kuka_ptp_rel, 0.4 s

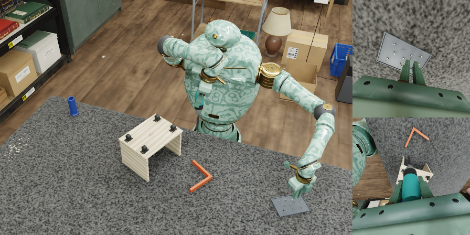R joints 144 -2 -100 62 -116 145 -96, 491 -11 1169, 5 -26 -97, 99 17 0, 37. L joints 91 65 -88 78 116 -96 88, 539 474 813, -1 0 -100, -72 70 1, 9. Torso joints 227. Base. Camera 1602 268 2087, -71 -24 -66, -33 94 2

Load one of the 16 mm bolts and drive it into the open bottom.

R: PTP_REL {A1 0.01, A2 0.03, A3 0.02, A4 0.05, A5 0.00, A6 0.00, A7 0.04}
R: GRIP(0.0)
L: PTP_REL {A1 -2.68, A2 -1.43, A3 -0.17, A4 -3.05, A5 -1.46, A6 3.72, A7 1.46}
L: GRIP(9.5)
